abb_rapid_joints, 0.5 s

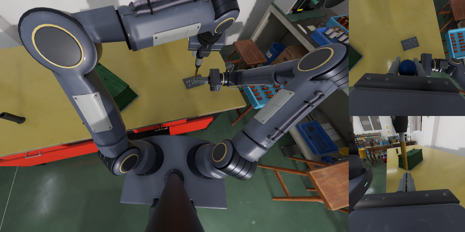R joints 20 40 5 103 58 75 38, 452 -92 969, 0 99 -15, 100 0 0, 2. L joints -31 35 32 79 -53 79 68, 461 -83 1128, 47 -1 -88, 0 -100 1, 36. Torso joints 480. Base. Camera 31 2 1470, 39 2 -92, 5 -100 0
T_ROB_R: MoveAbsJ [19.7,40.0,4.7,102.6,57.9,74.8,38.2], vmax, fine, tool0;
T_ROB_R: g_MoveTo 1.7;
T_ROB_L: MoveAbsJ [-31.1,34.7,31.9,78.8,-52.7,78.5,68.2], vmax, fine, tool0;
T_ROB_L: g_MoveTo 35.8;
Set_torso [480.4];
Set_base [0.0,0.0,0.0];

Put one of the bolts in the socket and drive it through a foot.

T_ROB_R: g_MoveTo 0.0;
T_ROB_L: MoveAbsJ [-29.6,34.8,33.0,80.4,-53.7,77.6,69.2], vmax, fine, tool0;
T_ROB_L: g_MoveTo 0.2;
Set_base [0.0,-0.1,0.0];
